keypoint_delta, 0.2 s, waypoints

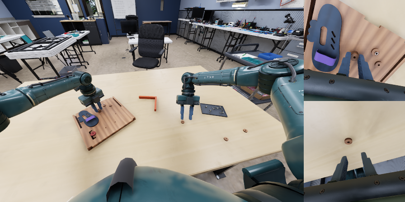R 188 437 354, -3 82 -58, 100 0 -5, 34. L -326 445 427, 0 100 1, 55 -1 84, 19. Base. Head -12 42. Camera 492, 0 67 75, 100 0 0

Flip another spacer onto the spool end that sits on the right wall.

L500500500508500513492500487 B500500500
